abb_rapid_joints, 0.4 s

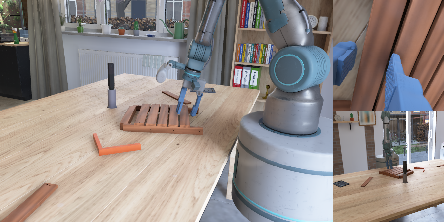R joints 26 26 133 43 15 1, 432 -149 50, 22 8 -97, 91 35 24, 42. Torso joints 117. Base. Camera 63 860 405, 37 -87 -32, -91 -40 3
MoveAbsJ [25.8,26.4,133.2,42.8,14.6,1.0], vmax, fine, tool0;
g_MoveTo 42.0;
Set_torso [117.4];
Set_base [0.0,0.0,0.0];

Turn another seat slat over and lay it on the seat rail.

MoveAbsJ [27.8,23.9,128.6,28.4,21.4,11.7], vmax, fine, tool0;
g_MoveTo 50.0;
Set_base [0.0,0.1,0.0];
